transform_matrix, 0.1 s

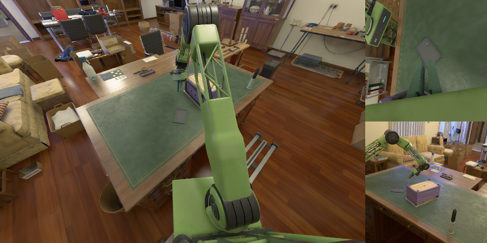R 803 149 153, -70 16 -69, 54 75 -38, 10. Base. Head -5 50. Camera 17 188 737, 64 -6 -77, -9 -100 0
matrix: -0.462 0.542 -0.701 0.803 0.641 0.751 0.158 0.149 0.612 -0.377 -0.695 0.153; gripper: 0.010
base: 0.000 0.000 0.000
head: -0.088 0.874

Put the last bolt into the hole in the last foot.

matrix: -0.534 0.329 -0.779 0.769 0.429 0.899 0.086 0.162 0.729 -0.288 -0.621 0.133
